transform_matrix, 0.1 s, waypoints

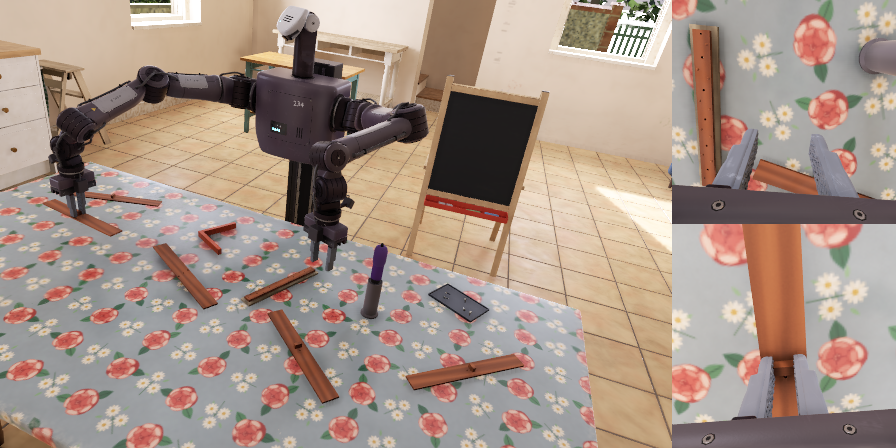R 604 -454 76, 0 0 -100, -99 12 0, 17. L 546 321 133, 0 1 -100, 37 93 0, 45. Base. Camera 1509 664 781, -84 -28 -46, -37 92 12
right matrix: -0.121 -0.993 -0.002 0.604 -0.993 0.121 -0.002 -0.454 0.002 0.002 -1.000 0.076; gripper: 0.017
left matrix: -0.928 0.373 -0.004 0.546 0.373 0.928 0.006 0.321 0.006 0.004 -1.000 0.133; gripper: 0.045
base: 0.000 0.000 0.000

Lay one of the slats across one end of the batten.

right matrix: -0.116 -0.993 0.004 0.604 -0.993 0.116 0.004 -0.453 -0.005 -0.003 -1.000 0.076; gripper: 0.000
left matrix: -0.927 0.374 -0.005 0.546 0.374 0.927 0.004 0.321 0.006 0.002 -1.000 0.133
base: 0.026 0.052 0.002
